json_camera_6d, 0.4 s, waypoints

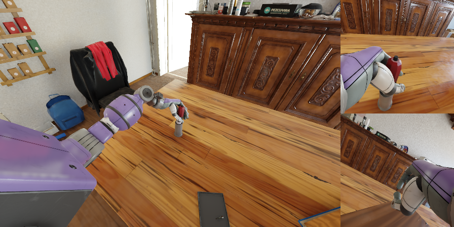R 548 148 231, 19 33 92, 50 -84 20, 1, tips 18 35 107, 18 59 108, 6 43 74, -10 40 66. L 65 23 652, 55 82 18, -58 53 -62, 19, tips 15 -28 125, 24 -62 126, 6 -62 126, -10 -40 66. Base. Head 35 40. Camera 565, 0 -76 -65
{"right": {"position": [0.548, 0.148, 0.231], "rotation": [-0.845, -0.421, 0.329, 0.498, -0.843, 0.201], "gripper": 0.001, "thumb": [0.018, 0.035, 0.107], "index": [0.018, 0.059, 0.108], "middle": [0.006, 0.043, 0.074], "ring": [-0.010, 0.040, 0.066]}, "left": {"position": [0.065, 0.023, 0.652], "rotation": [0.603, -0.235, -0.763, -0.580, 0.527, -0.621], "gripper": 0.019, "thumb": [0.015, -0.028, 0.125], "index": [0.024, -0.062, 0.126], "middle": [0.006, -0.062, 0.126], "ring": [-0.010, -0.040, 0.066]}, "base": [0.000, 0.000, 0.000], "head": [0.618, 0.701]}

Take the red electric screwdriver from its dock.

{"right": {"position": [0.548, 0.148, 0.231], "rotation": [-0.845, -0.421, 0.329, 0.498, -0.843, 0.201], "gripper": 0.002, "thumb": [0.018, 0.035, 0.106], "index": [0.019, 0.060, 0.108], "middle": [0.006, 0.043, 0.074], "ring": [-0.010, 0.040, 0.066]}, "left": {"position": [0.065, 0.024, 0.652], "rotation": [0.603, -0.234, -0.763, -0.581, 0.527, -0.621], "gripper": 0.002, "thumb": [0.015, -0.036, 0.125], "index": [0.024, -0.052, 0.126], "middle": [0.007, -0.052, 0.126], "ring": [-0.009, -0.040, 0.067]}, "base": [0.000, 0.000, 0.000], "head": [0.617, 0.701]}
